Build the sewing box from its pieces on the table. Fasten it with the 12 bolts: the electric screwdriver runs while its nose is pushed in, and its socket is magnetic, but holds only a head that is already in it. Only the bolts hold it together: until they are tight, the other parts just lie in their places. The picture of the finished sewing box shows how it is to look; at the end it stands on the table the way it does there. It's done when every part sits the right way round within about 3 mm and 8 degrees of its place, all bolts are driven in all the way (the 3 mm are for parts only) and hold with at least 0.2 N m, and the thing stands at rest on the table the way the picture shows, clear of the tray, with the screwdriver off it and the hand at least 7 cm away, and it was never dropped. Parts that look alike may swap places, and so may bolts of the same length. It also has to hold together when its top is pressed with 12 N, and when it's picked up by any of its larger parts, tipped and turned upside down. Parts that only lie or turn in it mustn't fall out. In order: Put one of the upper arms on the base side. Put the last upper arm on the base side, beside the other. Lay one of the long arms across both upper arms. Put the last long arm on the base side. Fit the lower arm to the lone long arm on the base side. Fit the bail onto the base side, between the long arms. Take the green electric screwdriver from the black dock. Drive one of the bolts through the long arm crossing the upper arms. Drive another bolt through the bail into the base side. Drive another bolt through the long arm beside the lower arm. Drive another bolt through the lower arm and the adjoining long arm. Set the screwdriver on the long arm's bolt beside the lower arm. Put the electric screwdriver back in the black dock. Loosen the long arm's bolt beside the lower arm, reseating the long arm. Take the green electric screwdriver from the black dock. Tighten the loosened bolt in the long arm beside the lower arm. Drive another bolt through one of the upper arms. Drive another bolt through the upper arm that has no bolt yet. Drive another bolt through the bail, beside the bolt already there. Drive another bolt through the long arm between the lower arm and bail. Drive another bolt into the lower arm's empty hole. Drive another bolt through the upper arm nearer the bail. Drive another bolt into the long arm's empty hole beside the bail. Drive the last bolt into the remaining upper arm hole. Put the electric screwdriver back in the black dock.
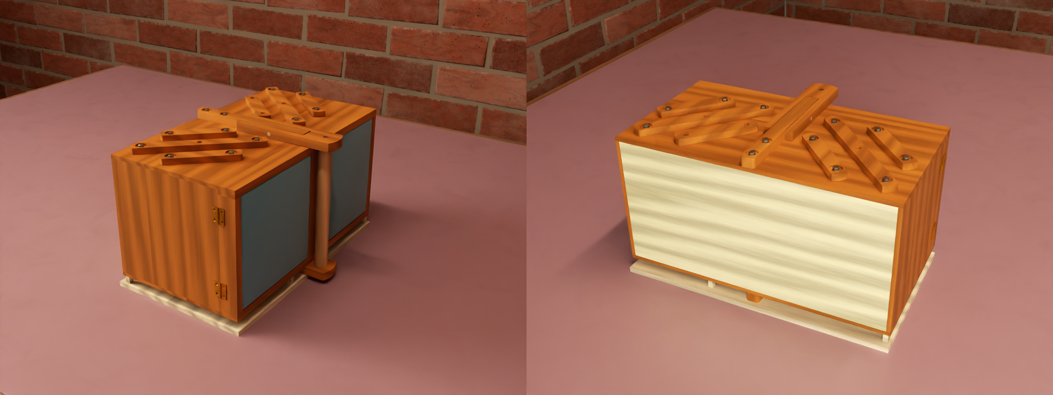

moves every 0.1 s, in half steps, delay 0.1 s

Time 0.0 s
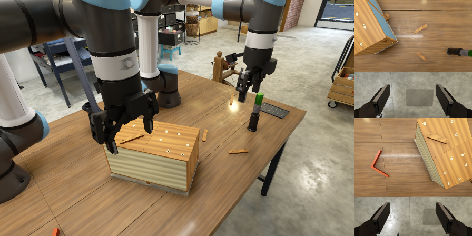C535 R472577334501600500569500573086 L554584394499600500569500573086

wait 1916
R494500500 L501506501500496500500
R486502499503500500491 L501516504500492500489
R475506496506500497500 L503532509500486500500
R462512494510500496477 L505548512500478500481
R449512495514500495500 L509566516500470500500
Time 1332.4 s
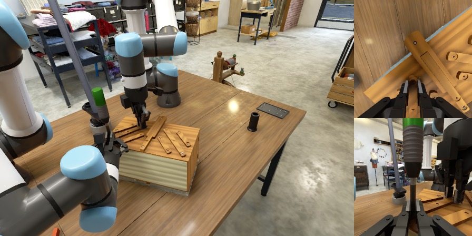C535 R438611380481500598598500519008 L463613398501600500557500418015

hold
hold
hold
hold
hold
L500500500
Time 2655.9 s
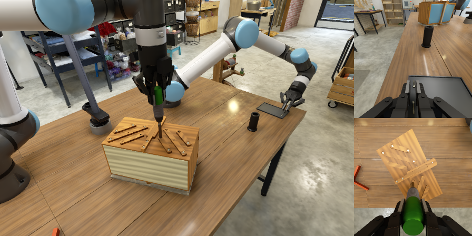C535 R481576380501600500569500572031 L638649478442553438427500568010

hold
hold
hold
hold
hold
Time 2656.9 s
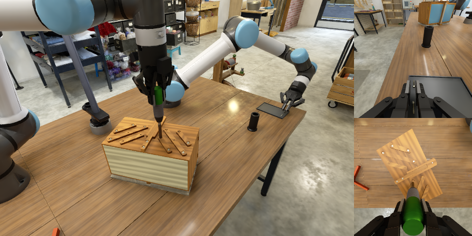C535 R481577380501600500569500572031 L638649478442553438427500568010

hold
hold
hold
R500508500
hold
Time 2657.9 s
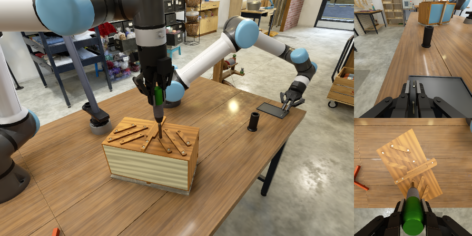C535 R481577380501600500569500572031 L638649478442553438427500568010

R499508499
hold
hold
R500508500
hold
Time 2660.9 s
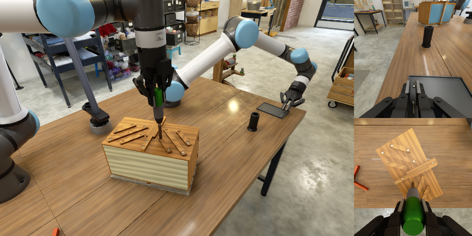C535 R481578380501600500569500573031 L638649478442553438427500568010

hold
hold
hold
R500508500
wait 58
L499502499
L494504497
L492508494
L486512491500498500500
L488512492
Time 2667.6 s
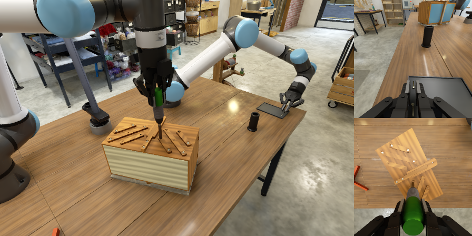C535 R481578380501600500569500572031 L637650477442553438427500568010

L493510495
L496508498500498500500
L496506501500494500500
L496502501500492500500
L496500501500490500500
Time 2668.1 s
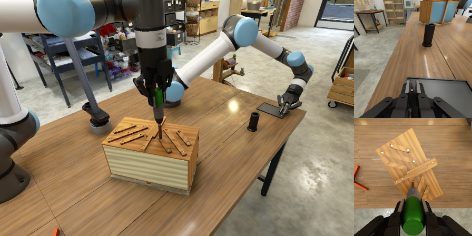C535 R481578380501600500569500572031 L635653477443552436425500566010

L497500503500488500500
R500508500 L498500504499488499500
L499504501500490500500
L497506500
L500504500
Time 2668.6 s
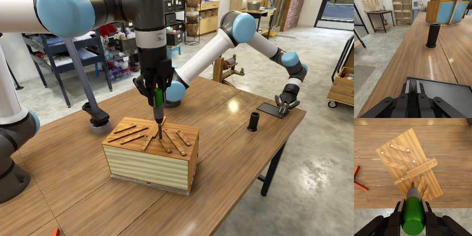C535 R481578380501600500569500572031 L634653477450552431419500558010

L500504500
hold
hold
L500500500500498500490
hold
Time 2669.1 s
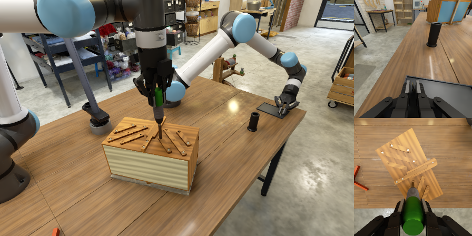C535 R481578380501600500569500572031 L634654477450552431419500558010

hold
hold
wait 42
L500496500
L499488499
R500506500 L496478498500502497500
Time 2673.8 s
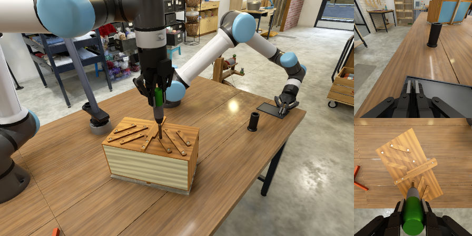C535 R481578380501600500569500572031 L634654477451552430418499557006

R500502500 L490470495499506496500
R499494501 L479460489496510493500
R499486501 L465452480495516488500
R499476501 L451448474492522483500
R494464500 L440448468491528478500
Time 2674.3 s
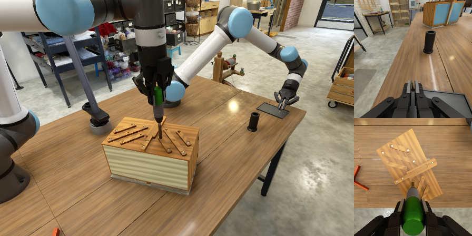C535 R481576380501600500569500572031 L628643474449554433424508565006

R483462497 L435448465490530477500
R465464494 L434450461490532477500
R449472495 L432452462490532477500
R434476493 L431450461490532477500
R421482488 L432450459491532476500
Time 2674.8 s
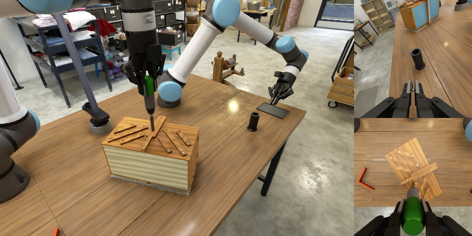C535 R474568380501600500569499572031 L611630465444559442447528580006

R411484487 L432450459490532474500
R409486487 L432448462488532475500
R407488488 L429450462490532477500
R407492488 L429450462490532477500
R413494491 L431452463488532475500
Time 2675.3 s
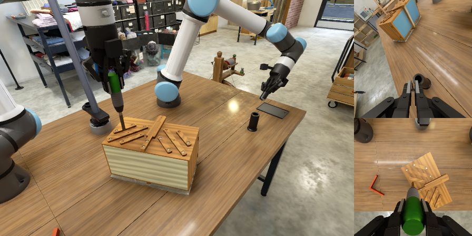C535 R450564376501600500569499572031 L592617454443567452481546587006

R427494492 L433452463488530475500
R447496492 L433452463491530476500
R466498496 L431452463491532476500
R482496498 L429452462488532475500
L429454459488530475500
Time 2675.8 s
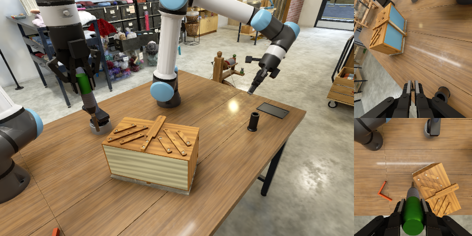C535 R432563374501600500569499572031 L570602443448577462523555580006

L431462458490530477500
R500500500 L428474458490532477500
L425486457488530475500
L421496456488530475500
L421504456488530475500
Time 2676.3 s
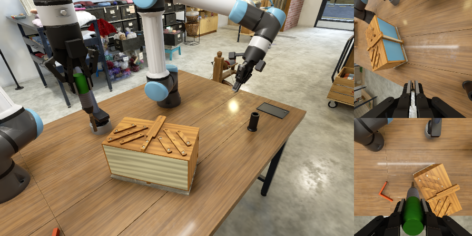C535 R431563374501600500569500572031 L552595432455584468555554564006

L420504454488532475500
L421504453488530475500
L420504452487530474500
L423506452487530474500
L423508452488530475500
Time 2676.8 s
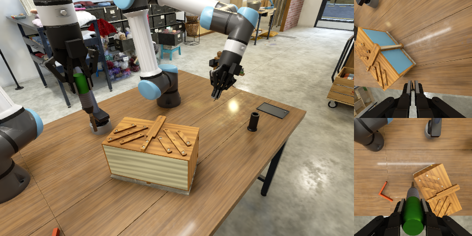C535 R431563374501600500569500572031 L530596419466589471582543538006

L423510452487530477500
L421512453487532477500
L418512453487532474500
L420508452487530474500
L422508455487528477500
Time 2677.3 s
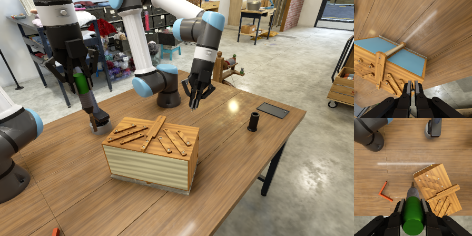C535 R431563374501600500569500572031 L508599406479593469597524506006

L427510459488528478500
L433514463489526480500
L446518471491520484500
L463524480493514490500
L478526488496508496500
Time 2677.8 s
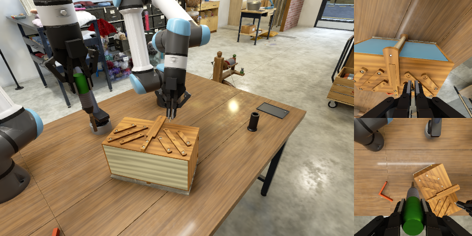C535 R431563374501600500569500572031 L489603396490593464598503480006

L490524493499504499500
L499518499
L501512499
hold
hold
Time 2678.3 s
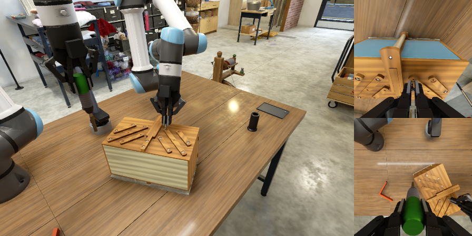C535 R431563374501600500569500572031 L486608394490592463597501476006

L500498500499500499500
hold
hold
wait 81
L500502500
L501504501499500496500
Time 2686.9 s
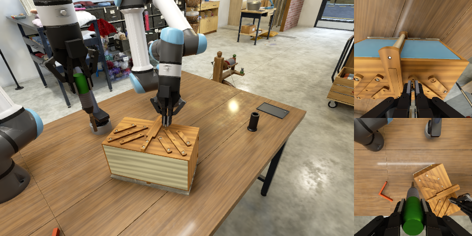C535 R431563374501600500569500572031 L486608394491592463597500476006

L501504501497500494500
L499506501496500493500
L499506501496500490500
L499506501495500491500
L500504500
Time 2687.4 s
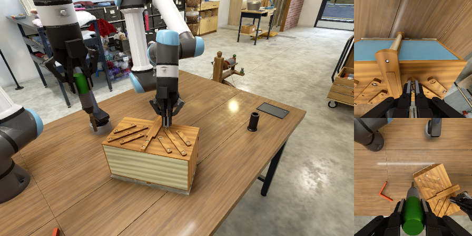C535 R431563374501600500569500572031 L486610395497591460597493476006

L500504500
L501502499501500499500
L500502500
L500502500
L500502500
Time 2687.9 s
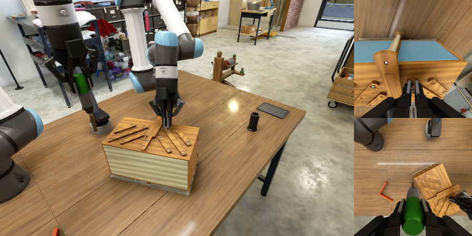C535 R431563374501600500569500572031 L486610395498591459597492476006

hold
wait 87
L500502500
hold
L500502500
L500500500500500500514
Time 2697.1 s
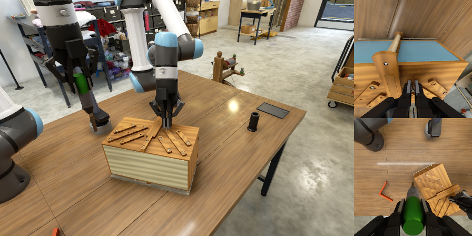C535 R431563374501600500569500572031 L486611394498591459597492476006

R507498502 L500500500500500500504
R515500505
R527500508
R539498513
R556498516
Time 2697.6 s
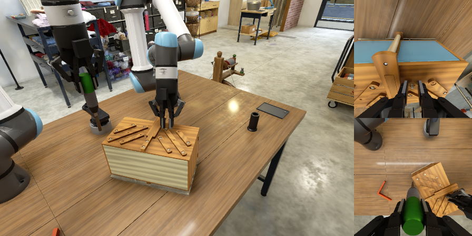C535 R436563376500600500569500572031 L486611394498591459597491476018

R567500520
R574500521
R578500523 L500496503
R581504523 L501488504
R583506522 L503478506
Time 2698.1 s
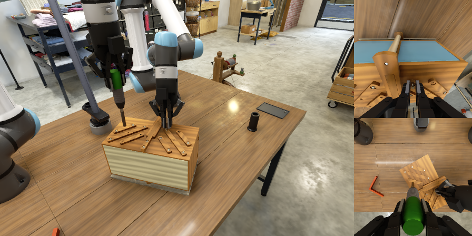C535 R455563381500600500569500572031 L486610395498591459597491476010

R583506522 L512470510501500499500
R578508523 L523466516502500496500
R574512521 L539464521502500493500
R570514520 L551466526505502490500
R559516516 L565470535508502488500
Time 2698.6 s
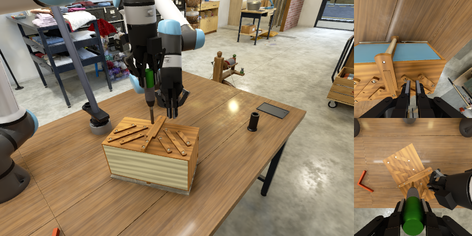C535 R479567388500600500569500572031 L494601400503592461596487475010

R545520513 L575476543508502485500
R531520510 L582480544508504485500
R517518506 L582486544509504486500
R507514502 L582492544510502485500
R501508499 L582498547510502485500
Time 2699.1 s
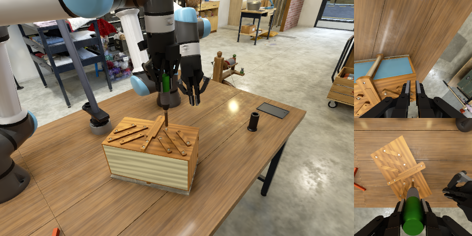C535 R486572390500600500569500572031 L514596410512593466593477471010

R499504499 L583504548512502486500
R500500500 L582508547512502486500
L582514547513502488500
L582520547513502488500
L580528546513504488500
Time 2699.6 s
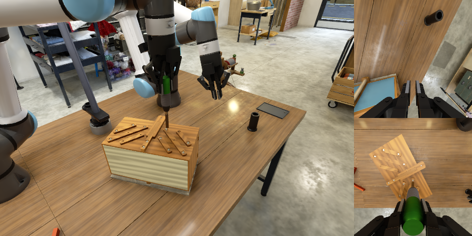C535 R487573390501600500569500572031 L539599425523594476589469466010

L579532544515504489500
L580534543516502488500
L582534541516502488500
L580536543516504491500
L579536544514504492500
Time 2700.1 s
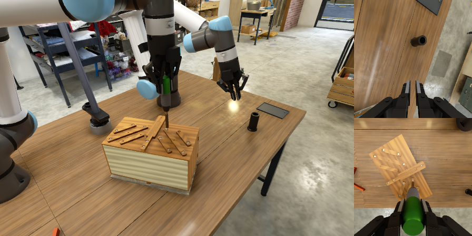C535 R487573390501600500569500572031 L559607435531594487585467459010

L578536545514502492500
L578538545517502492500
L578536545519504494500
L580534546517504495500
L582534547517502495500
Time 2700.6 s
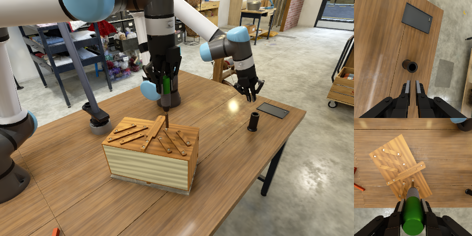C535 R487573390501600500569500572031 L580616448535594499581469451010

L580534546517502495500
L579532544519504496500
L575532545517504498500
L576534544517504498500
L578536543518502499500
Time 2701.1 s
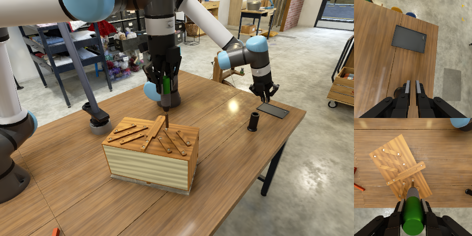C535 R487573390501600500569500572031 L602625460537592513579476444010

L576536541518502502500
L575534543517504501500
L576532544517504501500
L578532543518502502500
L575534540517502503500
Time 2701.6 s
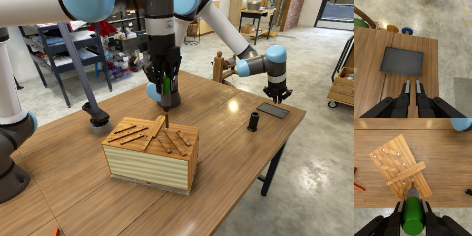C535 R487573390501600500569500572031 L625635473535590528578489438010

L572536540515504505500
L561538533514504503500
L550542527511502503500
L533540515507500502500
L518536508504500499500
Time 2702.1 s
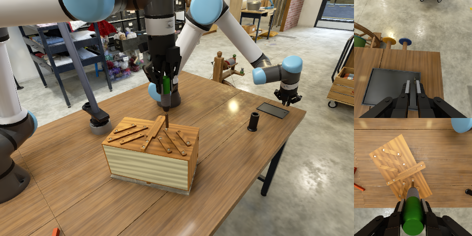C535 R487573390501600500569500572031 L640644481531588537577500436010

L508526503
L503518500
L501508499
hold
hold
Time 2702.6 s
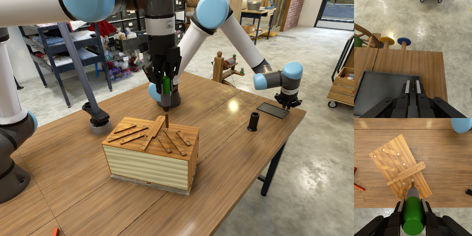C535 R487573390501600500569500572031 L641649482532587538577500436010

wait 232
R499498501
R497500503
R497504506
R495506507
R494506505
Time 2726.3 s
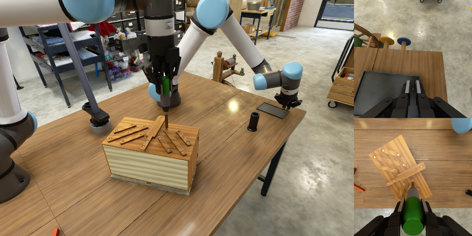C535 R486574391500600500569500572031 L641649482532587538577500436010

R497504503
R499504501
R500504500
R500502500
R500502500
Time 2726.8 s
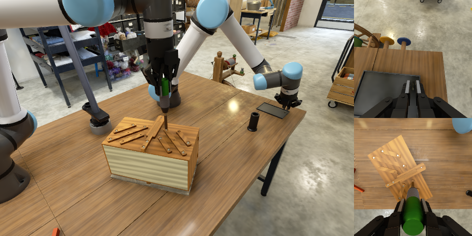C535 R485575391501600500569500572031 L641649482532587538577500436010

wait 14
R500502500
hold
R500504500
hold
R500504500
hold
R500506500
hold
hold
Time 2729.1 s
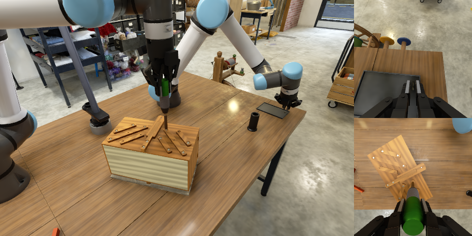C535 R485575391501600500569500572031 L641649482532587538577500436010

R500506500
hold
hold
R500506500
hold
hold
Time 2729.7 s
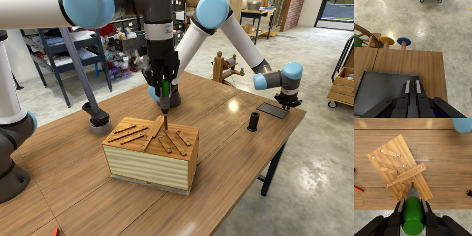C535 R485576391501600500569500572031 L641649482532587538577500436010

hold
hold
hold
hold
hold
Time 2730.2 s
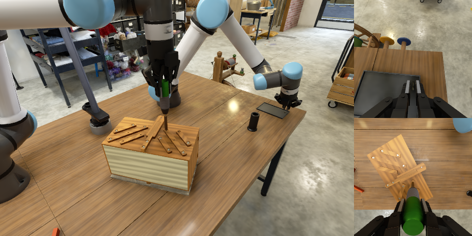C535 R485576391501600500569500572031 L641649482532587538577500436010

hold
hold
hold
hold
hold
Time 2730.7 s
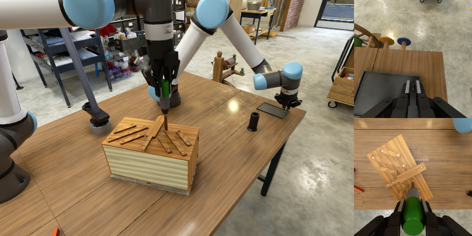C535 R485576391501600500569500572031 L641649482532587538577500436010

hold
hold
hold
hold
hold
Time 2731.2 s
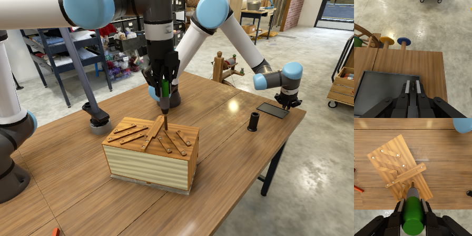C535 R485576391501600500569500572031 L641649482532587538577500436010

hold
hold
R500506500
hold
hold
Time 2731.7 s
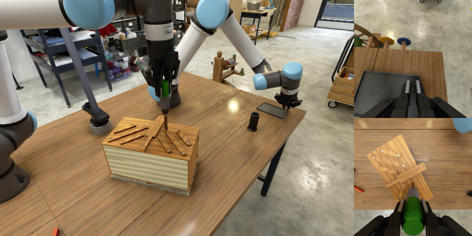C535 R486576391501600500569500572031 L641649482532587538577500436010

R500506500
hold
hold
R499506501
hold
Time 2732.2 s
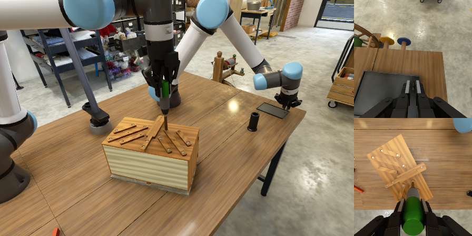C535 R485576391501600500569500572031 L641649482532587538577500436010

hold
R500506500
hold
hold
hold
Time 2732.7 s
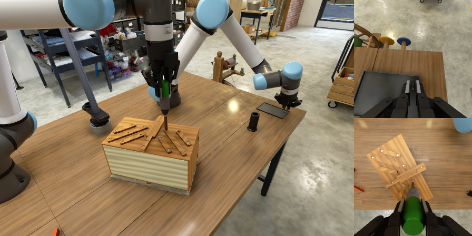C535 R485576391501600500569500572031 L641649482532587538577500436010

hold
hold
hold
hold
hold
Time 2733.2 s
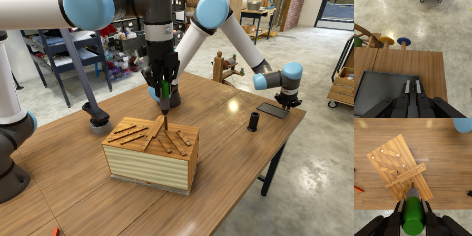C535 R485577391501600500569500572031 L641649482532587538577500436010

hold
hold
hold
hold
hold
